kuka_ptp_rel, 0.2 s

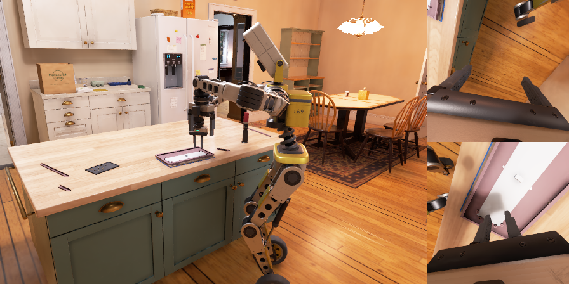R joints 84 30 -107 87 -94 70 -33, 474 -134 63, 0 1 -100, 100 2 0, 30. L joints 124 69 -112 117 -75 94 -74, 370 300 282, 0 0 -100, -86 50 0, 110. Torso joints 408. Base. Camera 125 1529 620, 15 -94 -30, -99 -16 2

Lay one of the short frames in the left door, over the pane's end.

R: PTP_REL {A1 2.72, A2 6.55, A3 -2.71, A4 8.72, A5 -0.60, A6 -0.99, A7 20.32}
L: PTP_REL {A1 0.54, A2 -0.19, A3 0.35, A4 -0.38, A5 0.61, A6 0.69, A7 -0.09}
SET_torso({t1 -5.4})
